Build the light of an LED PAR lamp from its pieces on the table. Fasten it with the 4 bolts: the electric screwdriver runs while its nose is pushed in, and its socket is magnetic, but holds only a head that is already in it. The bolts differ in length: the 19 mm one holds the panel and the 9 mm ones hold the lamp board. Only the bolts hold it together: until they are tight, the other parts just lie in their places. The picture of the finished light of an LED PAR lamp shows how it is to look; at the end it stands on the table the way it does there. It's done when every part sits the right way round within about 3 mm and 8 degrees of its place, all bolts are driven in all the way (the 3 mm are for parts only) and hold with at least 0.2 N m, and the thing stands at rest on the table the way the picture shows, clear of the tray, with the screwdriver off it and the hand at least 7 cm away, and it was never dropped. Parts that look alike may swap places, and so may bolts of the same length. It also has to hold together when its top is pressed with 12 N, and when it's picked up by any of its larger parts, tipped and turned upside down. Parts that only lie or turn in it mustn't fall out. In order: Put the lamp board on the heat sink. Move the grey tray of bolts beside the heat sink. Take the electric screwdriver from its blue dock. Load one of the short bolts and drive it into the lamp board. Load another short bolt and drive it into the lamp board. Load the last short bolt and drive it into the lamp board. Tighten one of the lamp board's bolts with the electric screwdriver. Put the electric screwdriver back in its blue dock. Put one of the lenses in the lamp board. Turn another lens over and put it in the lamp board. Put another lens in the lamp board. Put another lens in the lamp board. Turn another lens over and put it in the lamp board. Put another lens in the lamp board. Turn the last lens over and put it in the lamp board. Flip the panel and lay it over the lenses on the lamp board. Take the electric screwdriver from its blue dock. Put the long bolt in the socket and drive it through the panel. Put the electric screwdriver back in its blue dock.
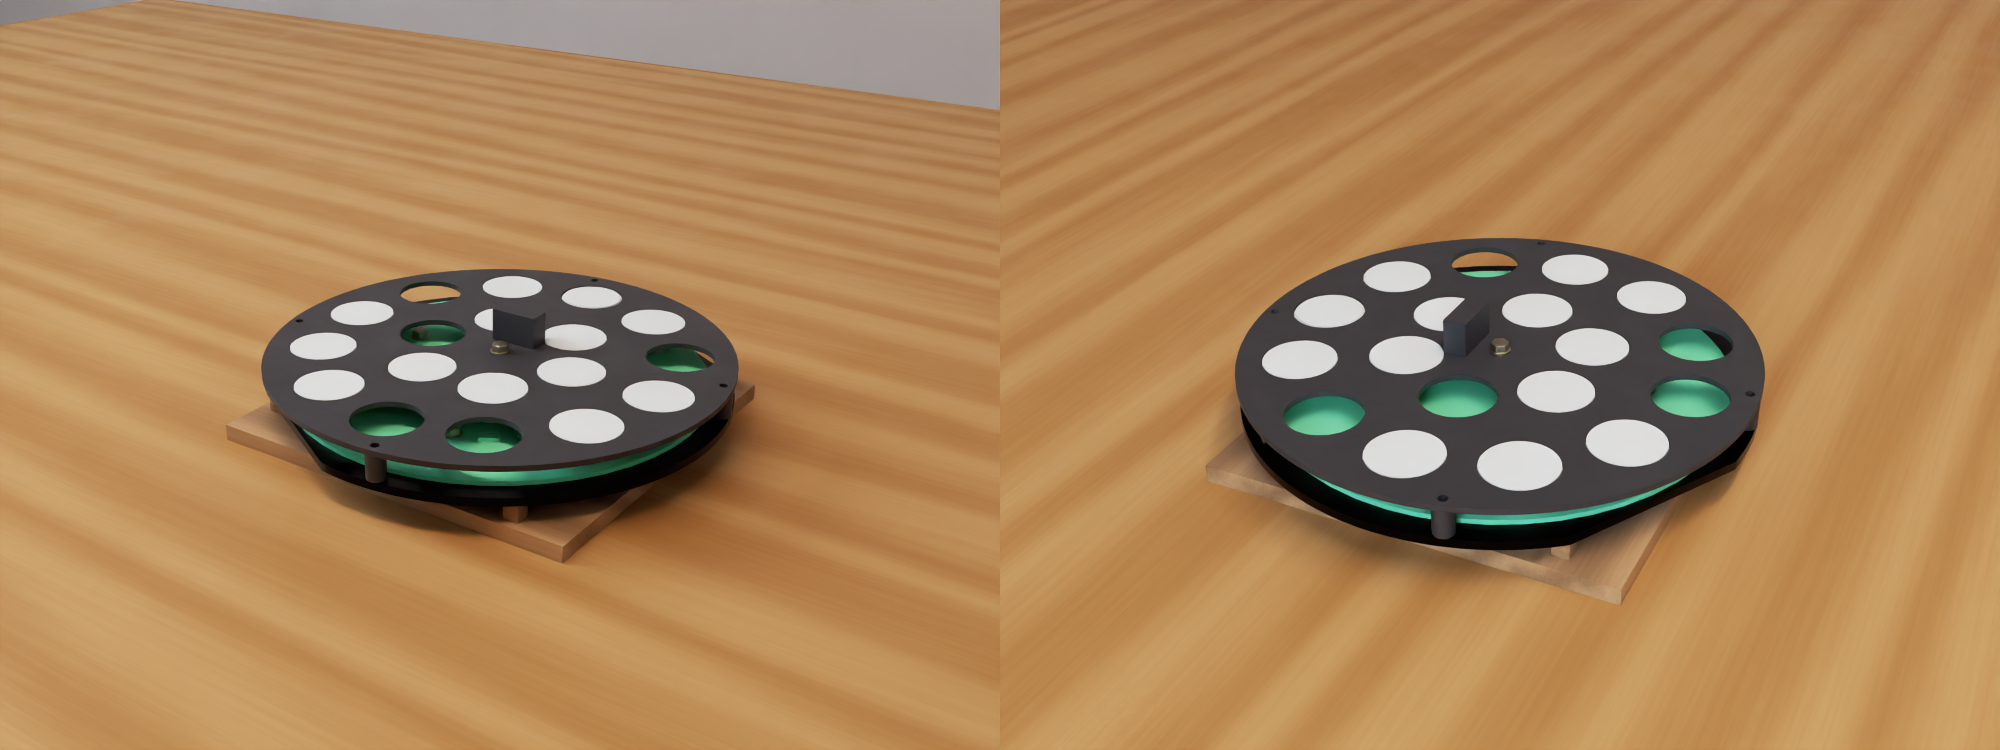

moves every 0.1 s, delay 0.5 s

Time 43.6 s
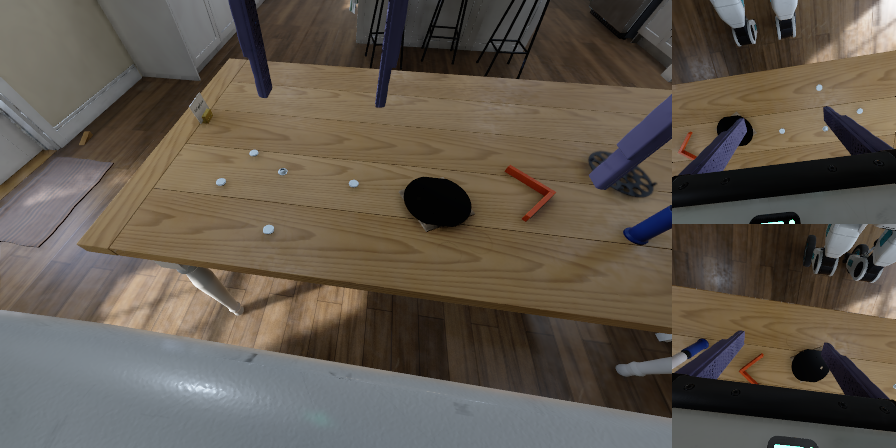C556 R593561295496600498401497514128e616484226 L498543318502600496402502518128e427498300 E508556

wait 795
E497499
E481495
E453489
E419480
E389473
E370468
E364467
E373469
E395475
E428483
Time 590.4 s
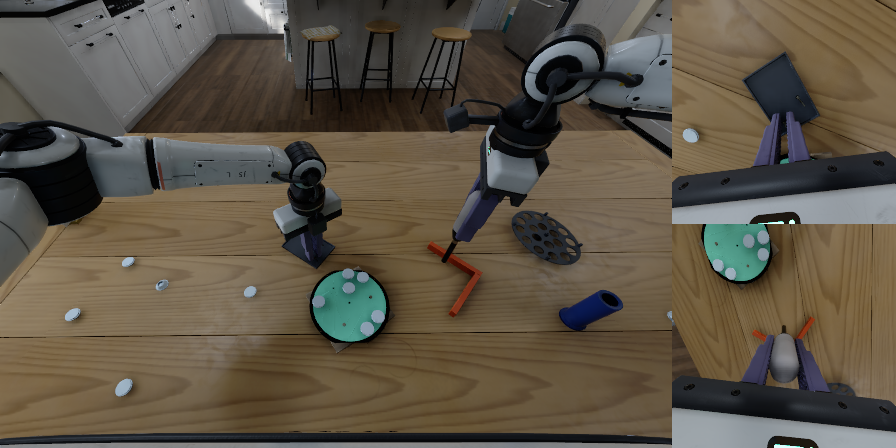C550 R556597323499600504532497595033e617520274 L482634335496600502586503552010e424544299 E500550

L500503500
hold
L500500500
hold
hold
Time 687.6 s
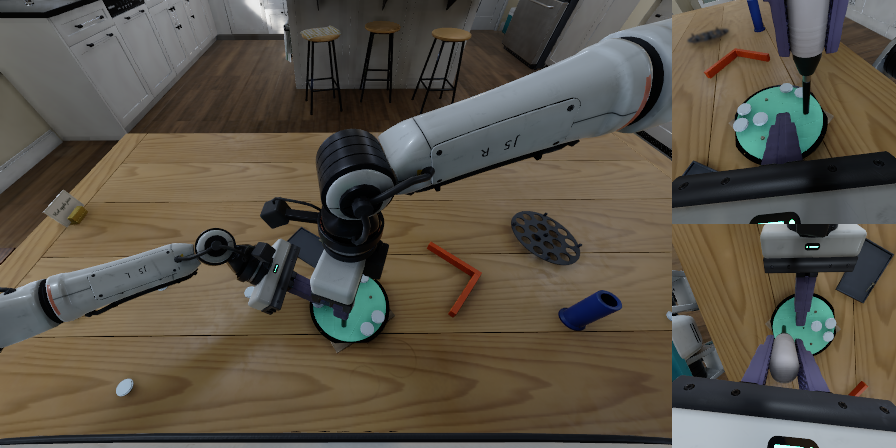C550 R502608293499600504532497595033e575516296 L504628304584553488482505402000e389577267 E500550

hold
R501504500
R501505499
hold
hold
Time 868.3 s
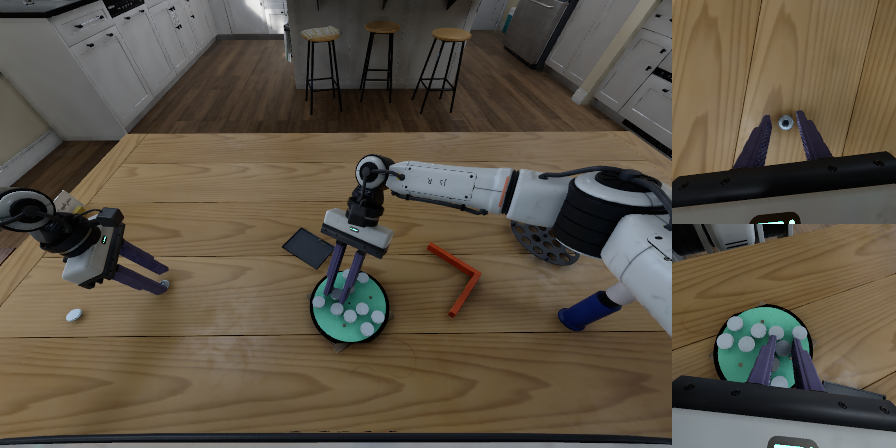C550 R497632302468581450413497550026e577557296 L404632320526596512531503405042e365542243 E500550

R500503500
R500503500
R500500500
hold
hold
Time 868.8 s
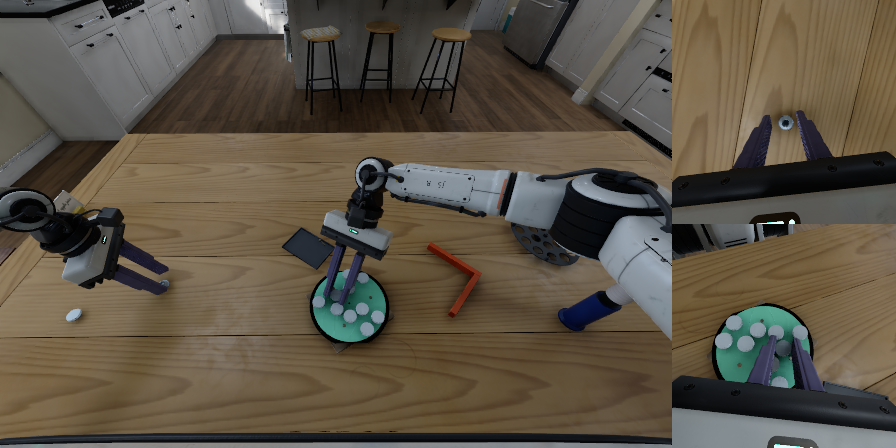C550 R497633302468581450413497550026e577558296 L404632320526596512531503405042e365542243 E500550

hold
hold
hold
hold
hold
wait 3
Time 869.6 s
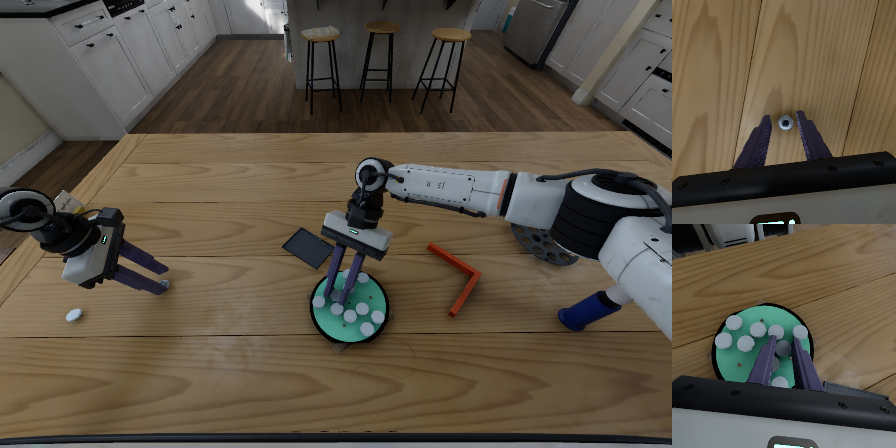C550 R497633302468581450413497550026e577558296 L404632320526596512531503405042e365542243 E500550

hold
hold
hold
hold
hold
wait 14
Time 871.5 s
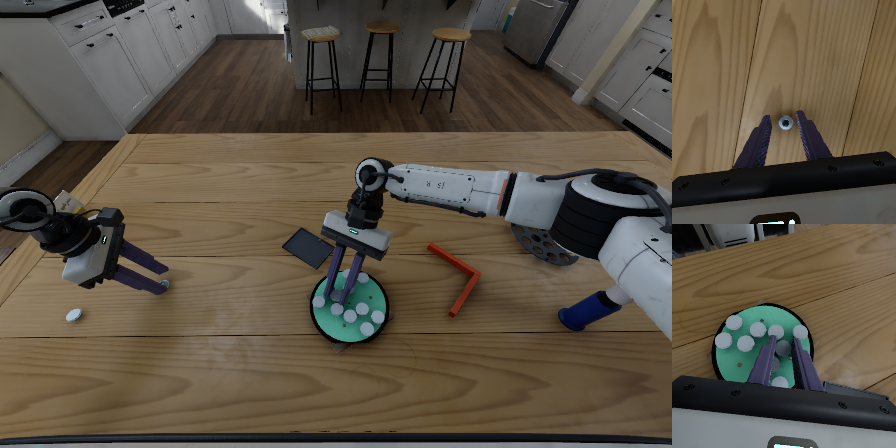C550 R497633302468581450413497550026e577558296 L404632320526596512531503405042e365542243 E500550

hold
hold
hold
hold
hold
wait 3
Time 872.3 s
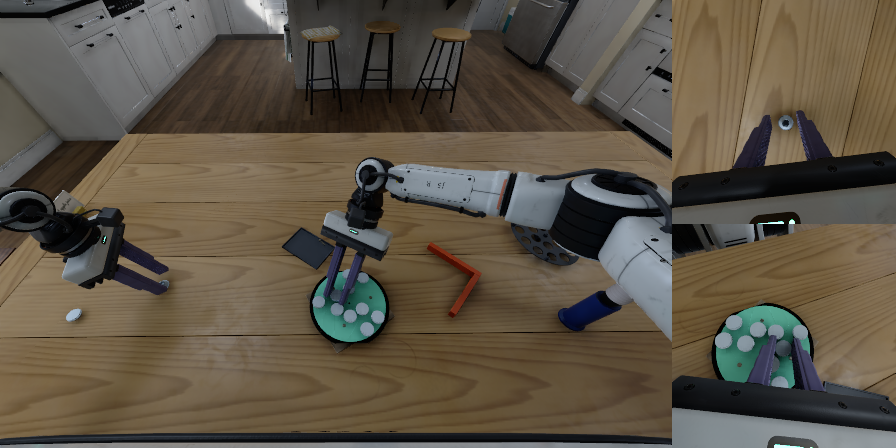C550 R497633302468581450413497550026e577558296 L404632320526596512531503405042e365542243 E500550

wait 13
R501501500
hold
hold
hold
hold
hold
hold
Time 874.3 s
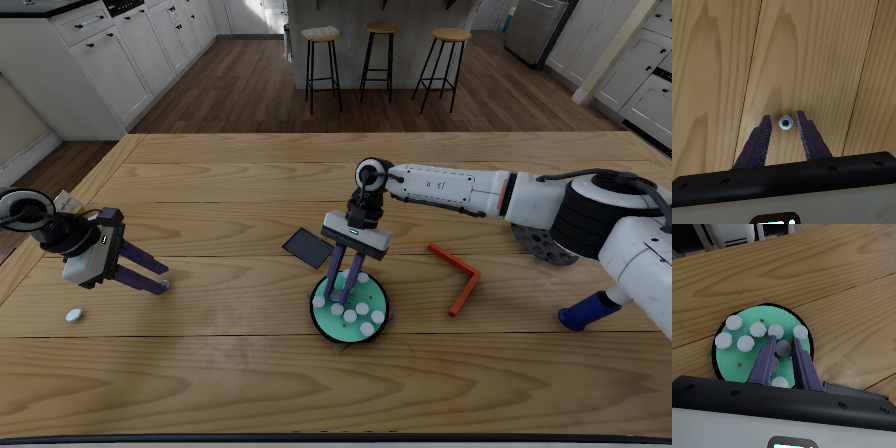C550 R497633302468581450413496550026e577558296 L404632320526596512531503405042e365542243 E500550

hold
hold
hold
hold
hold
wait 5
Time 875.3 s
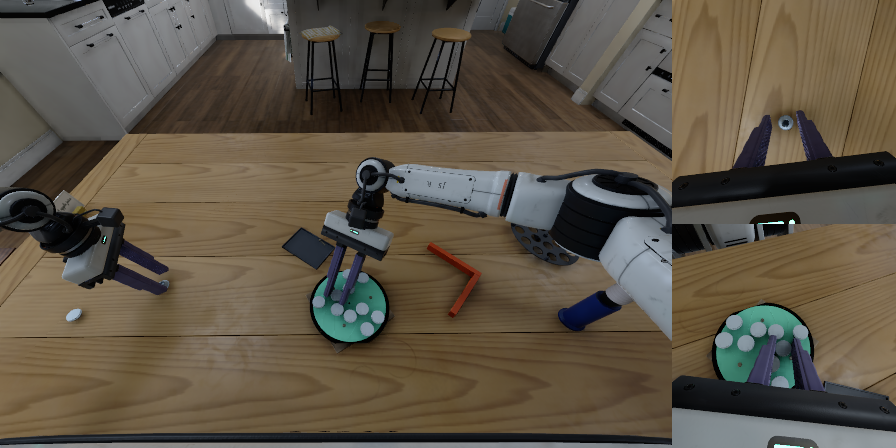C550 R497633302468581450413496550026e577558296 L404632320526596512531503405042e365542243 E500550

hold
hold
hold
hold
hold
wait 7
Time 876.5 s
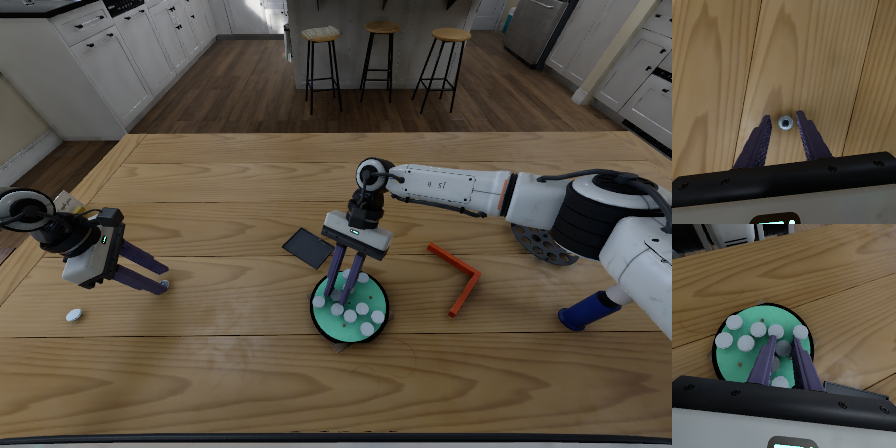C550 R497633302468581450413496550026e577558296 L404632320526596512531503405042e365542243 E500550

hold
hold
hold
hold
hold
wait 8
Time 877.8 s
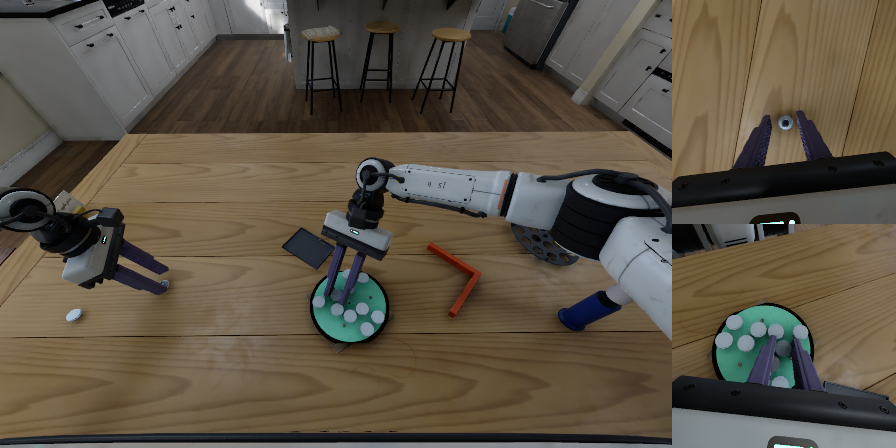C550 R497633302468581450413496550026e577558296 L404632320526596512531503405042e365542243 E500550

hold
hold
R500500500500500499506
hold
hold
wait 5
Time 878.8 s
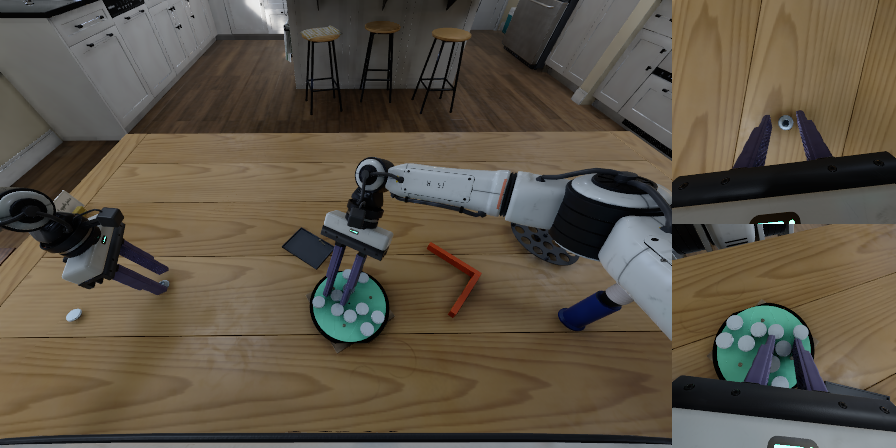C550 R497633302469581450413497550032e577557296 L404632320526596512531503405042e365542243 E500550

hold
hold
hold
hold
hold
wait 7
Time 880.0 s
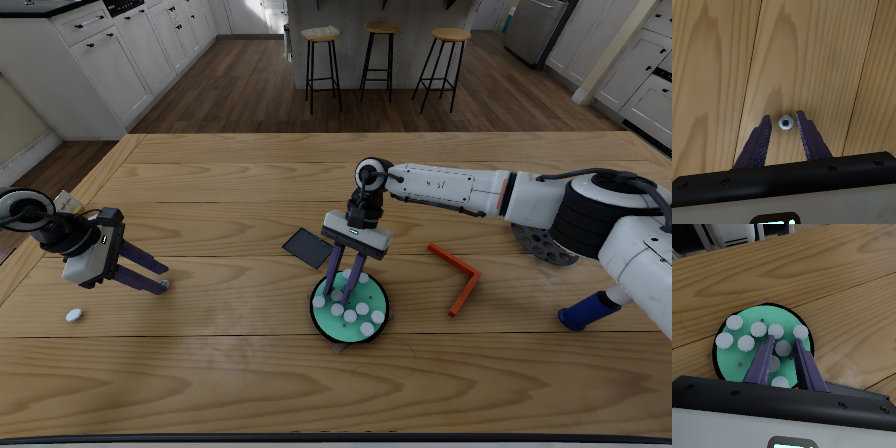C550 R497633302469581450413497550032e577557296 L404632320526596512531503405042e365542243 E500550

hold
hold
hold
hold
hold
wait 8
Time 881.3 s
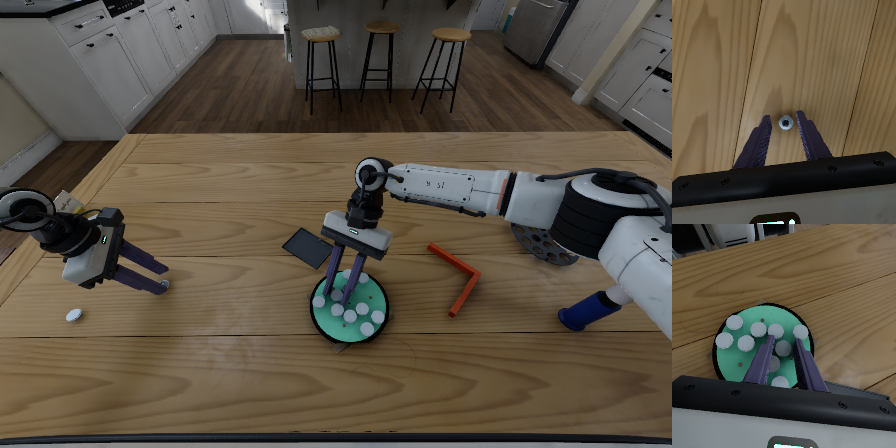C550 R497633302469581450413497550032e577557296 L404632320526596512531503405042e365542243 E500550

hold
hold
hold
hold
hold
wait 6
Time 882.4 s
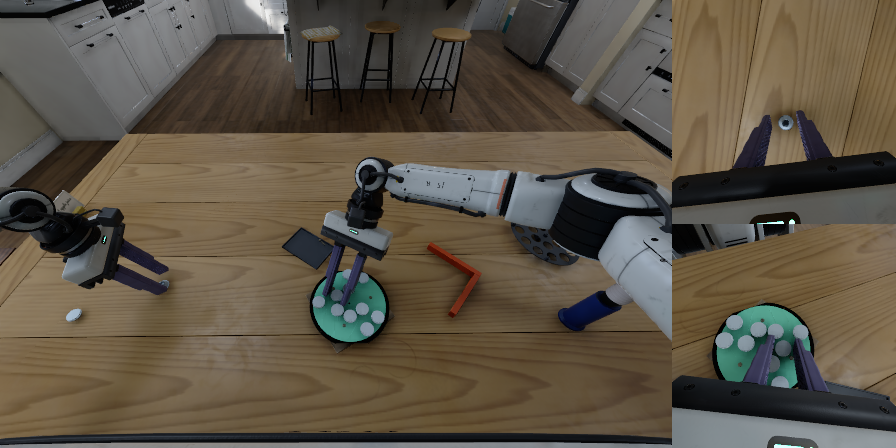C550 R497633302469581450413497550032e577557296 L404632320526596512531503405042e365542243 E500550

hold
hold
hold
hold
hold
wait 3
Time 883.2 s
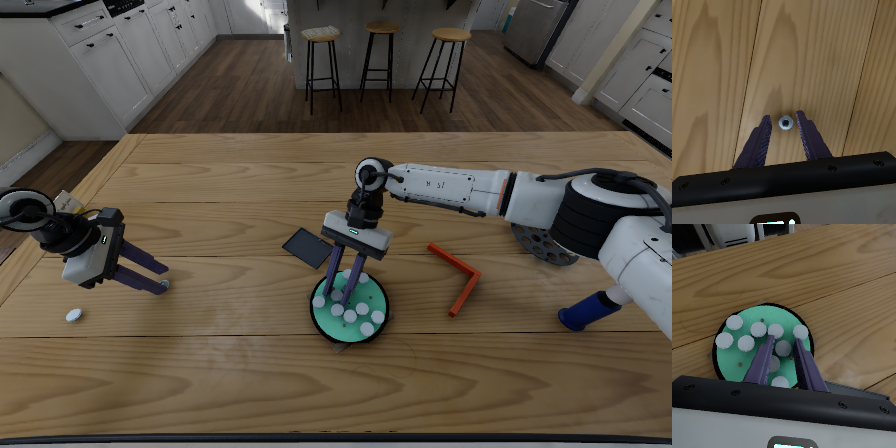C550 R497633302469581450413497550032e577557296 L404632320526596512531503405042e365542243 E500550

hold
hold
hold
hold
hold
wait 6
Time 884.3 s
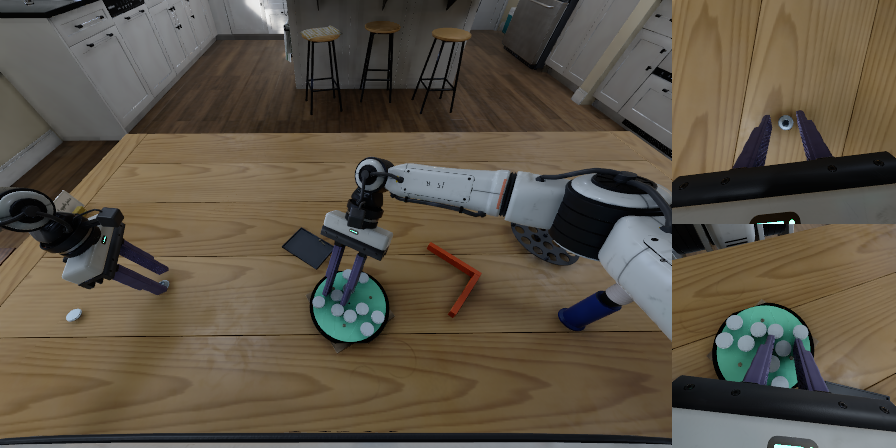C550 R497633302469581450413497550032e577557296 L404632320526596512531503405042e365542243 E500550

hold
hold
hold
hold
hold
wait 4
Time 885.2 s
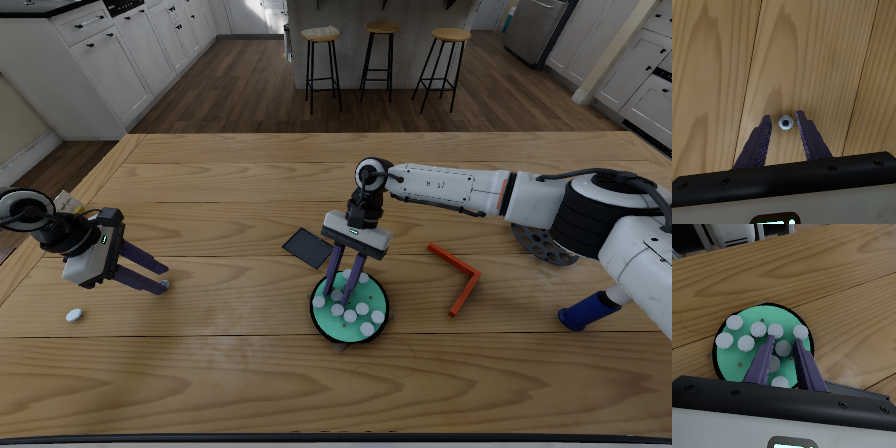C550 R497633302469581450413497550032e577557296 L404632320526596512531503405042e365542243 E500550

hold
hold
hold
hold
hold
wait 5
